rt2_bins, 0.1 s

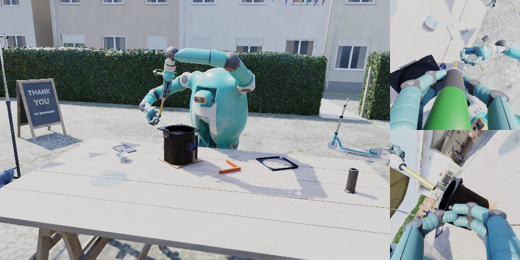R 403 -142 208, 33 93 -18, 47 -33 -82, 0, tips 0 -4 128, 12 4 130, -12 4 130. L 445 -39 386, -13 -38 -91, -58 -72 38, 26, tips 0 21 144, 12 -23 146, -12 -22 146. Base. Camera 1515 1065 587, -75 -61 -26, -64 77 3

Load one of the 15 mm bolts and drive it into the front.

0 131 135 127 128 130 127 255 128 128 128 128 128 128 128 128 128 128 126 124 128 128 128 232 128 128 128 128 128 128 128 128 128 128 128 128
